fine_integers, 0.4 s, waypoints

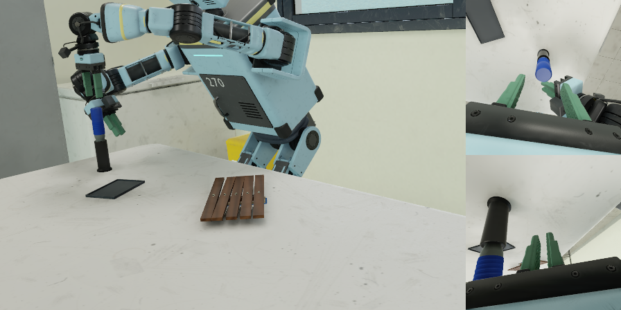R 528 -41 108, -20 54 -82, -94 -34 0, 12. L 607 -15 248, 0 -1 -100, -1 -100 1, 62. Base. Camera 1346 1621 453, -59 -77 -24, -78 62 -8
52767,-4114,10770,-22167,15569,7017,1200,60670,-1481,24795,31353,-149,-43,6186,0,0,0

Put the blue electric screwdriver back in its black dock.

done
